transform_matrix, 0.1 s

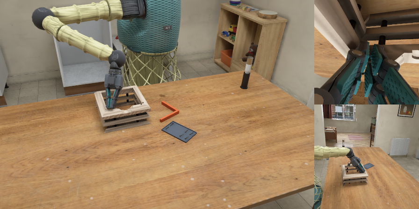R 653 -560 122, 51 -38 -77, 61 80 1, 6. Base. Camera 1705 -862 816, -74 39 -54, 46 89 1
matrix: -0.608 0.606 0.513 0.653 0.470 0.796 -0.382 -0.560 -0.639 0.009 -0.769 0.122; gripper: 0.006
base: 0.000 0.000 0.000

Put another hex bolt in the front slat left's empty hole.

matrix: -0.608 0.606 0.513 0.653 0.472 0.795 -0.381 -0.560 -0.638 0.011 -0.770 0.122; gripper: 0.005
